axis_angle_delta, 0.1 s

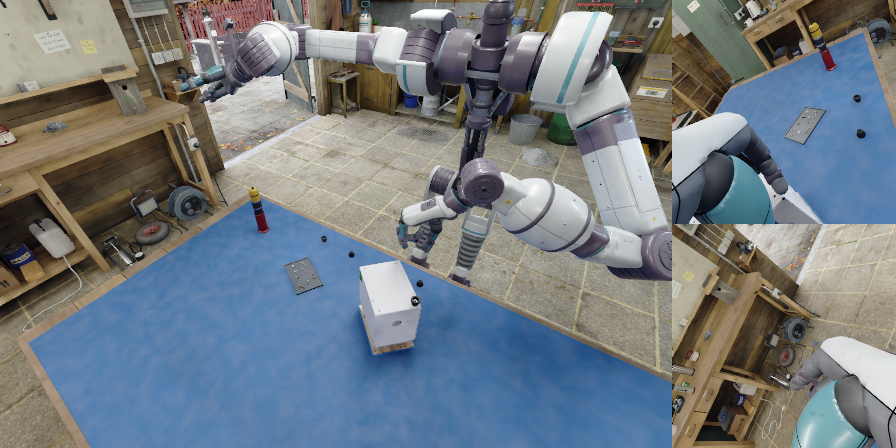R 528 -682 570, 75 -61 -27, -65 -57 -51, 85, tips 21 -13 152, 22 130 153, 8 54 93. L 419 17 237, 1 -1 -100, -49 87 -1, 19, tips 21 -30 153, 23 -86 155, 9 -54 93. Base. Camera 1039 244 843, -60 -49 -64, -60 80 -5

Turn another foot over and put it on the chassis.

right position: 0.0 0.0 0.0; rotation: -0.68 0.21 -0.71 0.1; gripper: 8.6; middle: 0.0 0.0 0.1
left position: -1.9 0.4 -4.6; rotation: -0.07 0.05 -1.00 5.5; gripper: 1.9; thumb: 0.0 0.0 0.0; index: -0.1 0.0 0.0; middle: 0.0 0.0 0.0
base: 0.0 0.0 0.0
